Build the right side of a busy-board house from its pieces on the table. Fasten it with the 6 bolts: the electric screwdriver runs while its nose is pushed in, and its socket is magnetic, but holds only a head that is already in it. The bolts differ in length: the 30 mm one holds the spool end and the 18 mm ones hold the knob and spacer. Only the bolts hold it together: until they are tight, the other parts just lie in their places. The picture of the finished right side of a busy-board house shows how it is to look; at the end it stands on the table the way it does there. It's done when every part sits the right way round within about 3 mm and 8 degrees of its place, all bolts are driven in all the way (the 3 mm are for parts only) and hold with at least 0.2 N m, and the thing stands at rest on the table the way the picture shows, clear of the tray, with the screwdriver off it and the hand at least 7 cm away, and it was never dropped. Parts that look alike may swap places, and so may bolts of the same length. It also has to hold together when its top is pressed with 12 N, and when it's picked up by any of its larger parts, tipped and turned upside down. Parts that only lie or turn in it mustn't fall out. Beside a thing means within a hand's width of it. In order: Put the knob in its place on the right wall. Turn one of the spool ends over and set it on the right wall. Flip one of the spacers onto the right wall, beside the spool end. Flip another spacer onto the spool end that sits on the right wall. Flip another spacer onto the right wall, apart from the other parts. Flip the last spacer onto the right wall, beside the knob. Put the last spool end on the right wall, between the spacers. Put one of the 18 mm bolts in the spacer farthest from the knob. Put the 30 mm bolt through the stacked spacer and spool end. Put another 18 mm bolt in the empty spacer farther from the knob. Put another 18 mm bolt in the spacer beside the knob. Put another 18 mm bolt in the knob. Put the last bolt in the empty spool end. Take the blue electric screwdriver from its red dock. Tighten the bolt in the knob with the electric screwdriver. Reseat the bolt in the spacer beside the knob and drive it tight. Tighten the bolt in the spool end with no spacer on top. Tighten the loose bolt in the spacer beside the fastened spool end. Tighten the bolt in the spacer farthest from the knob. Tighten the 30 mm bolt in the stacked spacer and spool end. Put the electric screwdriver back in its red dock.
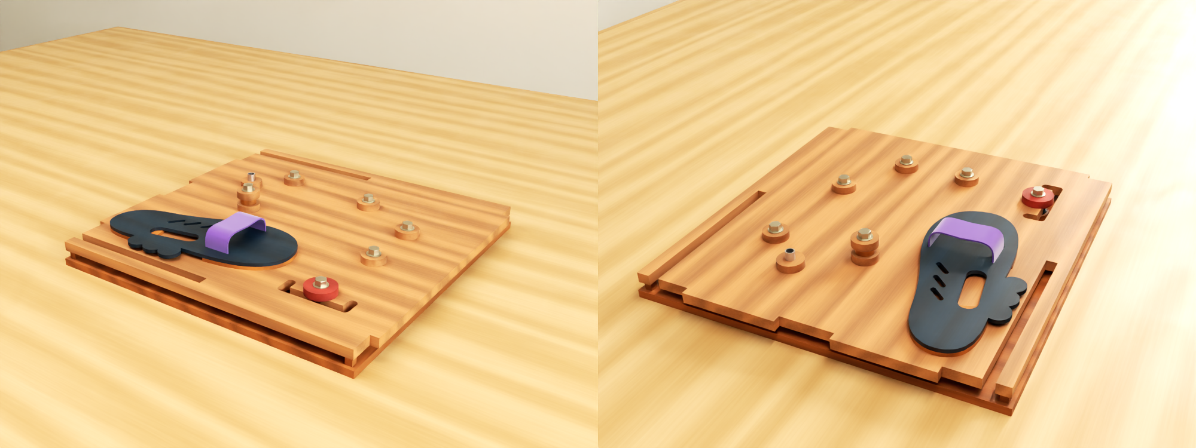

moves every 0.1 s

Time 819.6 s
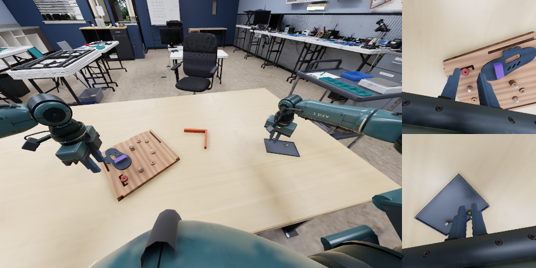C542 R587615367509599512426499567011e612545293 L412596320500600501482499598032e368534259 E488542

R467467495499503507500
R454479494499504508500
R449490494498505509500
R447496494498505511500
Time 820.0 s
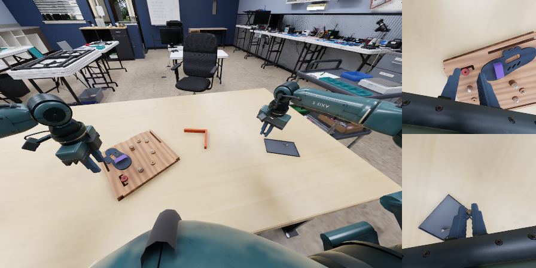C542 R572605365500599511430492571011e610543296 L412596320500600501482499598032e368534259 E488542

R446500494498505512500e488501513
R445500494497506512500
R445499493497506512500
R445499493497506513500
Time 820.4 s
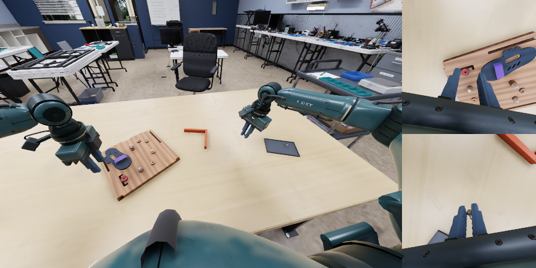C542 R546605363481598508439482577011e604544302 L412596320500600501482499598032e368534259 E488542

R444498493496506514500
R444499492495506514500
R444499492495506514500
R445499491495506514500e483507511
